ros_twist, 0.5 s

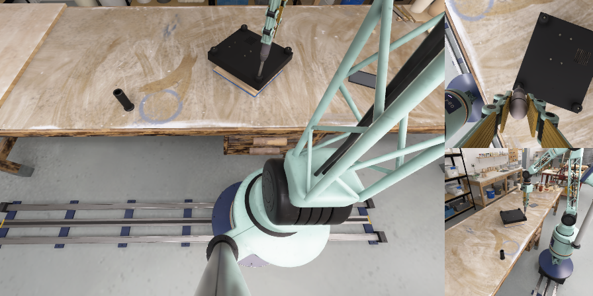R 491 -213 297, 1 2 -100, 57 -82 -1, 30. Base. Head -26 65. Camera 34 183 653, 38 -19 -91, -44 -90 0

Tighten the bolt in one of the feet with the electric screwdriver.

twist: {linear: {x: 0.000, y: 0.000, z: -0.002}, angular: {x: 0.00, y: 0.00, z: 0.00}}
gripper: {position: 0.000}
cmd_vel: {linear: {x: 0.000, y: 0.000}, angular: {z: 0.000}}
head: {pan: 0.00, tilt: 0.00}
